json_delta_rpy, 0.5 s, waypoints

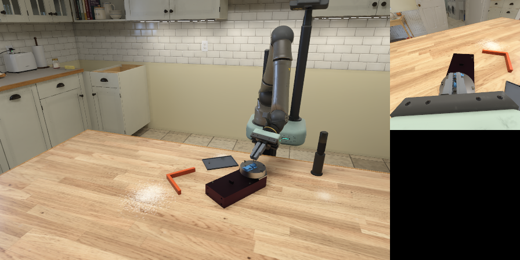R 599 3 123, 83 -32 -46, -37 -93 0, 6. Base. Camera 1518 95 608, -87 -32 -38, -34 94 -2

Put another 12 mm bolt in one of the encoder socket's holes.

{"arm": {"position": {"x": 4.2, "y": 9.1, "z": -14.6}, "rotation": {"roll": -1.1, "pitch": -2.7, "yaw": 6.6}, "grip": 0.00}, "base": {"forward": 0.0, "left": -0.1, "turn_left": 0.0}}
